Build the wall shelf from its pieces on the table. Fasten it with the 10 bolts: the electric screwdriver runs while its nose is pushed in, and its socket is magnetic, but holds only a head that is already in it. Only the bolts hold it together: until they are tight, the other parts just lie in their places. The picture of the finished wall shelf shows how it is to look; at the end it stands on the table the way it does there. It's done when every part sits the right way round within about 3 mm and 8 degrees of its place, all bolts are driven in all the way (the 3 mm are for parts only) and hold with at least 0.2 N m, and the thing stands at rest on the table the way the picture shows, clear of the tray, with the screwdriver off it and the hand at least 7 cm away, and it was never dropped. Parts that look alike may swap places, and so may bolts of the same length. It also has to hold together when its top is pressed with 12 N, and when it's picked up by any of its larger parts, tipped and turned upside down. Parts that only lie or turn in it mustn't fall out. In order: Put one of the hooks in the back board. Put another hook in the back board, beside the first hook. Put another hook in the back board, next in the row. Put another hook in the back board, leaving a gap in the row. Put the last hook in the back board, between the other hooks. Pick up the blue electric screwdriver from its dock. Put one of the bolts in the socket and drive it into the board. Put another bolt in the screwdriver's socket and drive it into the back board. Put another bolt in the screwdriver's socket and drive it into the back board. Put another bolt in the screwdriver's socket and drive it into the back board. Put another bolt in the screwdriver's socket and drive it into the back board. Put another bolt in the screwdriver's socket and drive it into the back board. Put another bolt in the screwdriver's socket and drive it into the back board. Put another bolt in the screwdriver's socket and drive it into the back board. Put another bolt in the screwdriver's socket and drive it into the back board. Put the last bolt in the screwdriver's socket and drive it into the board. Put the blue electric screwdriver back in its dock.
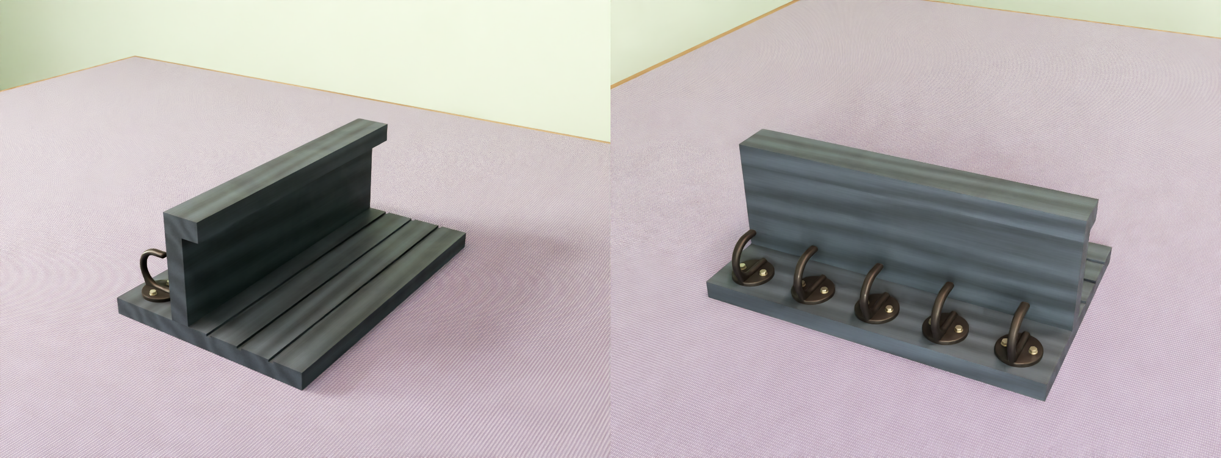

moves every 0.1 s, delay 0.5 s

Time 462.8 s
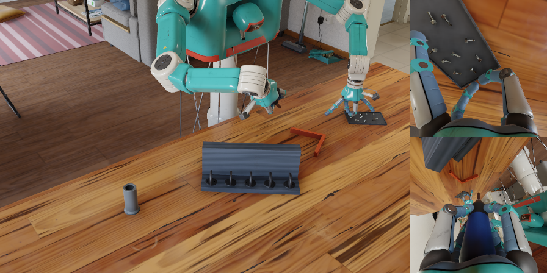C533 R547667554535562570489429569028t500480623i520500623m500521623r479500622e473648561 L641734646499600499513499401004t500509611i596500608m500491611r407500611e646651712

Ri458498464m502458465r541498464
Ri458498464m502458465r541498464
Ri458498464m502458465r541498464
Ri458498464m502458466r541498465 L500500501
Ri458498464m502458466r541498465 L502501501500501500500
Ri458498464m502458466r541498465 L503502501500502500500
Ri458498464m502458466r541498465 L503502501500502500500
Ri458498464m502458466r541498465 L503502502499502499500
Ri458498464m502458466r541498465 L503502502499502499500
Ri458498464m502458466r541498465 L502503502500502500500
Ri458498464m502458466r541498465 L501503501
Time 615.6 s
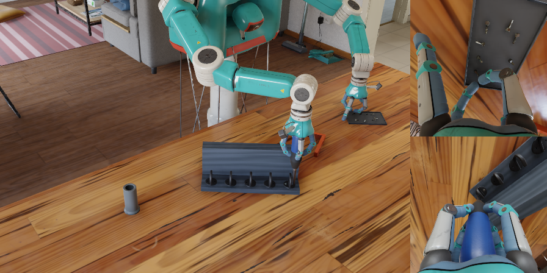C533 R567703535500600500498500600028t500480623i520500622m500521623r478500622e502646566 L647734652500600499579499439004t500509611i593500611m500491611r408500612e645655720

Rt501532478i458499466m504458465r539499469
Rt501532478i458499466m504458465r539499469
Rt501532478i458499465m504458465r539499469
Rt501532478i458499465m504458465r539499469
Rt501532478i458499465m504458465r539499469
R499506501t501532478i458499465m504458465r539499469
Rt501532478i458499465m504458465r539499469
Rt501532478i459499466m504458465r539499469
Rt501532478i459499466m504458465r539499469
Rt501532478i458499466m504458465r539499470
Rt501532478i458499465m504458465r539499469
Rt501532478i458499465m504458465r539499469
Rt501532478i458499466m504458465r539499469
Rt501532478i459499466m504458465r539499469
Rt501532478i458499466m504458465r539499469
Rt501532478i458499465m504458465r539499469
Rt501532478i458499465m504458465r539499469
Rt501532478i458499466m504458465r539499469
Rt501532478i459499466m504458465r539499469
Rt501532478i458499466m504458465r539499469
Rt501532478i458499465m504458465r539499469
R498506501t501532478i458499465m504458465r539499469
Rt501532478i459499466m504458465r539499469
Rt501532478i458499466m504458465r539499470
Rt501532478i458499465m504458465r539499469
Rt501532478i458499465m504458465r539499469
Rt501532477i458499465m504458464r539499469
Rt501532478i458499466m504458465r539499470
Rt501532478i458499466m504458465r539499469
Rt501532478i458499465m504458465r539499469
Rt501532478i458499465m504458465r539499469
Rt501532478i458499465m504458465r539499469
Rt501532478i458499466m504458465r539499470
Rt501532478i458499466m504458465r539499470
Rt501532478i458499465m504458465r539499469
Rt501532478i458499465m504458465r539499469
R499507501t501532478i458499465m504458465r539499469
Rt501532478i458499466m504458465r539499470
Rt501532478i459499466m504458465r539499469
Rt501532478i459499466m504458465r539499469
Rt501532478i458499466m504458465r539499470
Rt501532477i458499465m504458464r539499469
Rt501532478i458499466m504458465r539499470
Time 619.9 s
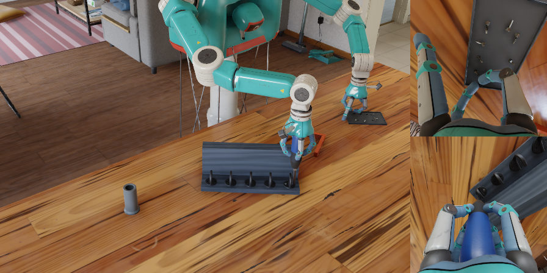C533 R567703535500600500498500600028t500480623i520500622m500521623r478500622e502646566 L647734652500600499579499439004t500509611i593500611m500491611r408500612e645655720

Rt501532478i459499466m504458465r539499469
Rt501532478i459499466m504458465r539499469
Rt501532478i458499466m504458465r539499470
Rt501532478i458499465m504458465r539499469
Rt501532478i458499466m504458465r539499470
Rt501532478i459499466m504458465r539499469
Rt501532478i459499466m504458465r539499469
Rt501532478i458499466m504458465r539499470
Rt501532478i458499465m504458465r539499469
Rt501532478i458499466m504458465r539499470
Rt501532478i459499466m504458465r539499469
Rt501532478i459499466m504458465r539499469
Rt501532478i458499466m504458465r539499470
Rt501532478i458499465m504458465r539499469
Rt501532478i458499466m504458465r539499470
Rt501532478i459499466m504458465r539499470
Rt501532478i459499466m504458465
Rt501532477i458499465m504458464r539499469
Rt501532478i458499465m504458465r539499469
Rt501532478i459499466m504458465
Rt501532478i459499466m504458465r539499469
Rt501532478i458499466m504458465
Rt501532478i458499465m504458465r539499469
Rt501532478i458499466m504458465
Rt501532478i459499466m504458465
Rt501532478i459499466m504458465
Rt501532478m504458465
Rt501532478i458499465m504458465r539499469
Rt501532478i458499465m504458465r539499469
Rt501532478i458499466m504458465
Rt501532478i459499466m504458465r539499469
Rt501532478i459499466m504458465
Rt501532478m504458465
Rt501532478i458499465m504458465r539499469
Rt501532478i458499465m504458465r539499469
Rt501532478i458499466m504458465
Rt501532478i459499466m504458465
Rt501532478i459499466m504458465
Rt501532478m504458465
Rt501532477i458499465m504458464r539499469
Rt501532478i458499465m504458465r539499469
Rt501532478i458499466m504458465
Rt501532478i459499466m504458465
Rt501532478i459499466m504458465
Rt501532478m504458465
Rt501532477i458499465m504458464r539499469
Rt501532478i458499465m504458465r539499469
Rt501532478i458499466m504458465
Rt501532478i459499466m504458465
Rt501532478i459499466m504458465
Rt501532478m504458465
Rt501532478i458499465m504458465r539499469
Rt501532478i458499465m504458465r539499469
Rt501532478i458499466m504458465
Rt501532478i459499466m504458465
Rt501532478i459499466m504458465
Rt501532478m504458465
Rt501532478i458499465m505458465
Rt501532478i458499465m505458465
Rt501532478m505458465
Rt501532478i459499466m504458465
Rt501532478i459499466m504458465
Rt501532478m505458465
Rt501532478i458499465m505458465
Rt501532478i458499465m505458465
Rt501532478m505458465
Rt501532478i459499466m505458465
Rt501532478i459499466m505458465
Rt501532478m505458465
Rt501532478i458499465m505458465
R498507501t501532478i458499465m505458465
Rt501532478m505458465
Rt501532478m505458465
Rt501532478m505458465
Rt501532478m505458465
Rt501532478m505458465
Rt501532478m505458465
Rt501532478m505458465
Rt501532478m505458465
Rt501532478m505458465
Rt501532478m505458465
Rt501532478m504458465
Rt501532478m504458465
Rt501532478m504458465
Rt501532478m504458465
Rt501532478m504458465
Rt501532478m504458465
Rt501532478m504458465
Rt501532478m504458465
Rt501532478m504458465
Rt501532478m504458465
Rt501532478m504458465
Rt501532478m504458465
Rt501532478m504458465
Rt501532478m504458465
Rt501532478m504458465
Rt501532478m504458465
Rt501532478m504458465
Rt501532478m504458465
Rt501532478m504458465
Rt501532478m504458465
Rt501532478m504458465
Rt501532478m504458465
Rt501532478m504458465
Rt501532478m504458465
Rt501532478m504458465
Rt501532478m504458465
Rt501532478m504458465
Rt501532478m504458465
Rt501532478m504458465
Rt501532478m504458465
Rt501532478m504458465
Rt501532478m504458465
Rt501532478m504458465
Rt501532478m504458465
R498506501t501532478m504458465
R498505501t501532478m504458465
R498503501t501532478m504458465
R498501501t501532478m504458465
R498499501t501532478i458499464m504458465
Rt501532478m504458465
Rt501532478m504458465
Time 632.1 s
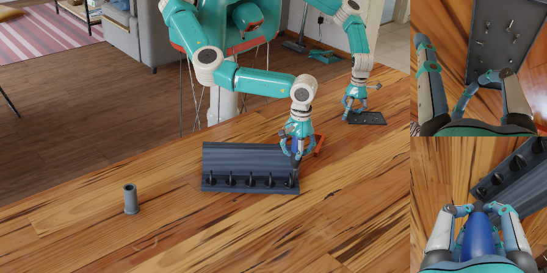C533 R567703535500600500498500600028t500480623i520500622m500521623r478500622e502646566 L647734652500600499579499439004t500509611i593500611m500491611r408500612e645655720

R499501501t501532478m504458465
R498501501t501532478m504458465
R498502501t501532478m504458465
R498504501t501532478m504458465
R499505501t501532478m504458465
R499505501t501532478m504458465
R499505501t501532478m504458465
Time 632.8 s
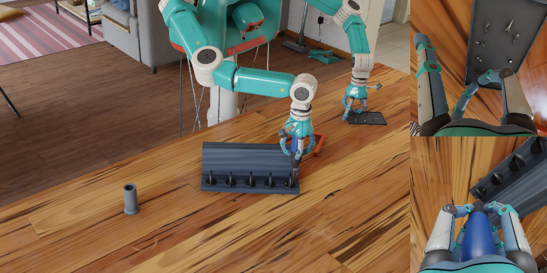C533 R567702535500600500498500600028t500480623i520500622m500521623r478500622e501646566 L647734652500600499579499439004t500509611i593500611m500491611r408500612e645655720

Rt501532478i458499465m504458465
R499505500t501532477m504458464
Rt501532478m504458465
Rt501532478m504458465
R499505501t501532478m504458465
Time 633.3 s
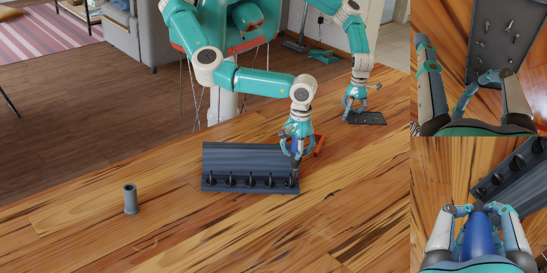C533 R567703535501600500499500600028t500480623i520500622m500521623r478500622e501646566 L647734652500600499579499439004t500509611i593500611m500491611r408500612e645655720

Rt501532478m504458465
Rt501532477m504458464
Rt501532478m504458465
Rt501532478m504458465
Rt501532478m504458465
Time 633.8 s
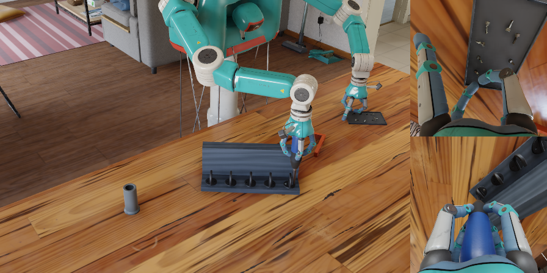C533 R567703535500600500498500600028t500480623i520500622m500521623r478500622e502646566 L647734652500600499579499439004t500509611i593500611m500491611r408500612e645655720

Rt501532478m504458465
Rt501532478m504458465
Rt501532478m504458465
Rt501532478m504458465
Rt501532478m504458465
Rt501532478m504458465
Rt501532478m504458465
R498506501t501532478m504458465
Rt501532478m504458465
Rt501532478m504458465
Rt501532478m504458465
Rt501532478m504458465
Rt501532478m504458465
Rt501532478m504458465
Rt501532478m504458465
Rt501532478m504458465
Rt501532478m504458465
Rt501532478m504458465
Rt501532478m504458465
Rt501532478m504458465
Rt501532478m504458465
Rt501532478m504458465
Rt501532478m504458465
Rt501532478m504458465
Rt501532478m504458465
Rt501532478m504458465
Rt501532478m504458465
Rt501532478m504458465
Rt501532478m504458465
Rt501532478m504458465
Rt501532478m504458465
Rt501532478m504458465
Rt501532478m504458465
Rt501532478m504458465
Rt501532478m504458465
Rt501532478m504458465
Rt501532478m504458465
Rt501532478m504458465
Rt501532478m504458465
Rt501532478m504458465
Rt501532478m504458465
Rt501532478m504458465
Rt501532478m504458465
Rt501532478m504458465
Rt501532478m504458465
Rt501532478m504458465
Rt501532478m504458465
Rt501532478m504458465
Rt501532478m504458465
Rt501532478m504458465
Rt501532478m504458465
Rt501532478m504458465
Rt501532478m504458465
Rt501532478m504458465
Rt501532478m504458465
Rt501532478m504458465
Rt501532478m504458465
Rt501532478m504458465
Rt501532478m504458465
Rt501532478m504458465
Rt501532478m504458465
Rt501532478m504458465
Rt501532478m504458465
Rt501532478m504458465
Rt501532478m504458465
Rt501532478m504458465
Rt501532478m504458465
Rt501532478m504458465
Rt501532478m504458465
Rt501532478m504458465r539500470
Rt501532478m504458465
Rt501532478m504458465
Rt501532478m504458465
Rt501532478m504458465
Rt501532478m504458465
Rt501532478m504458465
R499503501t501532478m504458465
R499498501t501532478m504458465
R499492501t501532478i458500464m504458465
R499488501t501532477m504458464
R499485501t501532477i458500463m504458464
R500482501t501532477m504458464
R499489501t501532478i458500464m504458465
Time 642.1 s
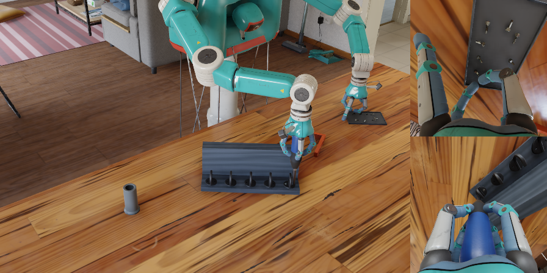C533 R567702535500600500498500600028t500480623i520500622m500521623r478500622e502646566 L647734652500600499579499439004t500509611i593500611m500491611r408500612e645655720

Rt501532477m504458464
Rt501532478m504458465
R500497501t501532477m504458464
Rt501532477m504458464
Rt501532477m504458464
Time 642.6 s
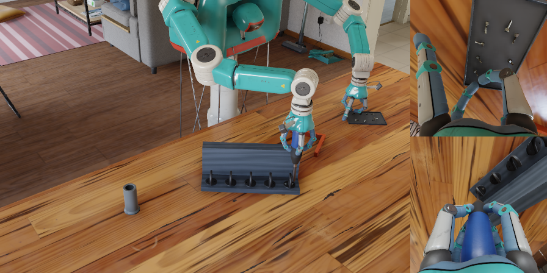C533 R567697535500600500498500600028t500480623i520500623m500521623r478500622e501644565 L647734652500600499579499439004t500509611i593500611m500491611r408500612e645655720

R499497501t501532477m504458464
Rt501532477m504458464
Rt501532477m504458464
Rt501532477m504458464
Rt501532477m504458464
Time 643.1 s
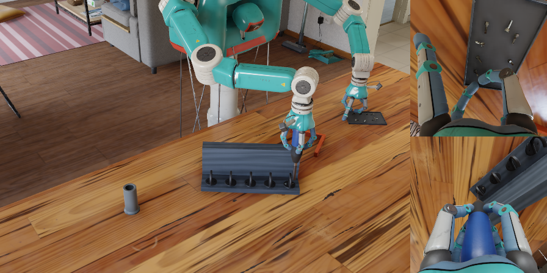C533 R567697535500600500498500600028t500480623i520500623m500521623r478500622e501644565 L647734652500600499579499439004t500509611i593500611m500491611r408500612e645655720

Rt501532477m504458464
Rt501532477m504458464
Rt501532477m504458464
Rt501532477m504458464
Rt501532477m504458464
Rt501532477m504458464
Rt501532477m504458464r539500469
Rt501532477m504458464
Rt501532477m504458464
Rt501532477m504458464
Rt501532477m504458464
Rt501532477m504458464
Rt501532477m504458464
Rt501532477m504458464
Rt501532477m504458464
Rt501532477m504458464
Rt501532477m504458464
Rt501532477m504458464
Rt501532477m504458464
Rt501532477m504458464
Rt501532477m504458464
Rt501532477m504458464
Rt501532477m504458464
Rt501532477m504458464
Rt501532477m504458464
Rt501532477i458500463m504458464
Rt501532477m504458464
Rt501532478i458500464m504458465
Rt501532478m504458465
Rt501532477m504458464
Rt501532477i458500463m504458464
Rt501532477m504458464
Rt501532478m504458465
Rt501532478i458500464m504458465
Rt501532478m504458465
Rt501532477m504458464
Rt501532477i458500463m504458464
Rt501532477m504458464
Rt501532478m504458465
Rt501532478i458500464m504458465
Rt501532478m504458465
Rt501532477m504458464
Rt501532477i458500463m504458464
Rt501532477m504458464
Rt501532477m504458464
Rt501532478i458500464m504458465
Rt501532478m504458465
Rt501532477m504458464
Rt501532477i458500463m504458464
Rt501532477m504458464
Rt501532477m504458464
Rt501532478i458500464m504458465
Rt501532478m504458465
Rt501532477i458500463m504458464
Rt501532477m504458464
Rt501532477m504458464
Rt501532478i458500464m504458465
Rt501532478m504458465
Rt501532477i458500463m504458464
Rt501532477m504458464
Rt501532477m504458464
Rt501532478m504458465
Rt501532478m504458465
Rt501532478m504458465
Rt501532477m504458464
Rt501532477m504458464
Rt501532478m504458465
Rt501532478m504458465
Rt501532478m504458465
Rt501532477m504458464
Rt501532477m504458464
Rt501532478m504458465
Rt501532478m504458465
Rt501532477m504458464
Rt501532477m504458464
Rt501532477m504458464
Rt501532478m504458465
Rt501532478m504458465
Rt501532477m504458464
Rt501532477m504458464
Rt501532477m504458464
Rt501532478m504458465
Rt501532478m504458465
Rt501532477m504458464
Rt501532477m504458464
Rt501532477m504458464
Rt501532478m504458465
Rt501532478m504458465
Rt501532477m504458464
Rt501532477m504458464
R500500501t501532477m504458464
R500502501t501532477m504458464
R500503501t501532477m504458464
R499503500t501532477m504458464
R499503500t501532477m504458464
R499503501t501532477m504458464
R499502501t501532477m504458464
R499501500t501532477m504458464
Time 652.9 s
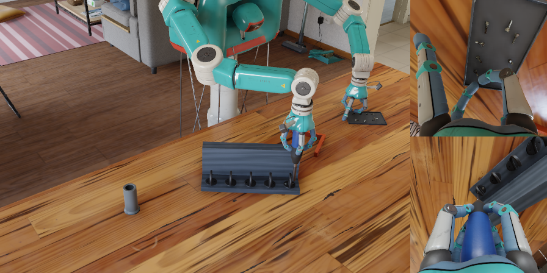C533 R567698535500600500499500600028t500480623i520500623m500521623r478500622e501644565 L647734652500600499579499439004t500509611i593500611m500491611r408500612e645655720

R499500500t501532477m504458464
R500499501t501532478m504458465
R500500500t501532478m504458465
R499502500t501532478i458500464m504458465
R499503501t501532477m504458464
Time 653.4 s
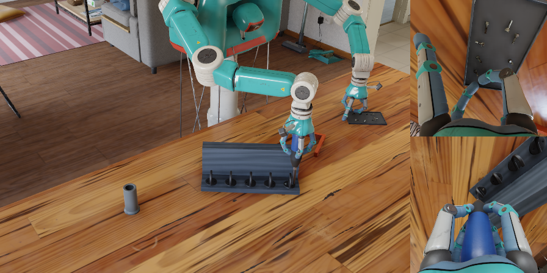C533 R567701535500600500498500600028t500480623i520500623m500521623r478500622e501645565 L647734652500600499579499439004t500509611i593500611m500491611r408500612e645655720

R499503501t501532478m504458465
R499503501t501532478m504458465
Rt501532478m504458465
R499503501t501532478m504458465
Rt501532478m504458465
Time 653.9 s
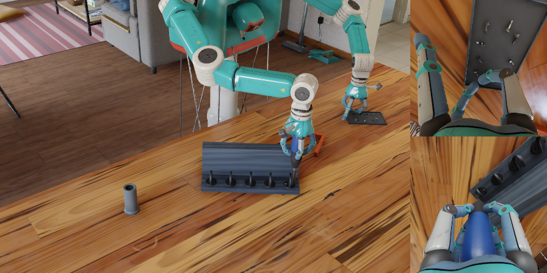C533 R567702535500600500498500600028t500480623i520500622m500521623r478500622e502646566 L647734652500600499579499439004t500509611i593500611m500491611r408500612e645655720

Rt501532478m504458465
Rt501532477m504458464
Rt501532477m504458464
Rt501532478m504458465
Rt501532478m504458465
